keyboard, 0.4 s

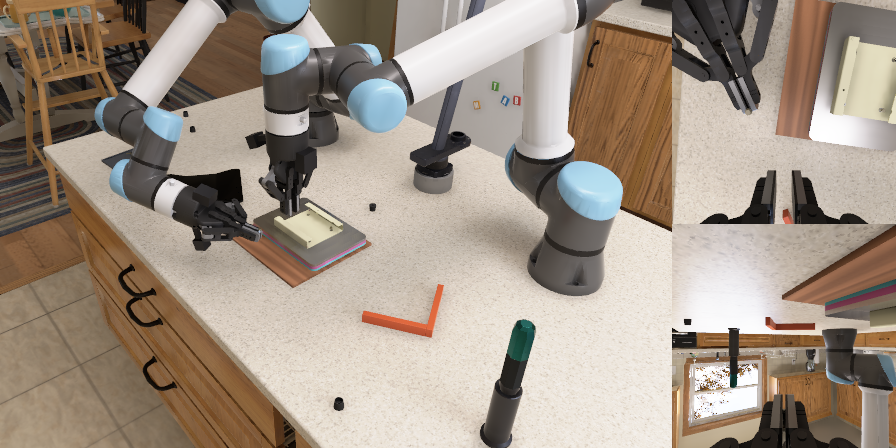R -163 646 912, 91 22 -34, 35 -1 94, 2. L -80 567 900, 0 100 0, 64 0 77, 12. Camera 761, 1 57 82, 100 -1 0

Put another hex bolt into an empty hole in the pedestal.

R> d18 f1 s8 k1 q1 l2 x2 L> a14 r5 s20 q16
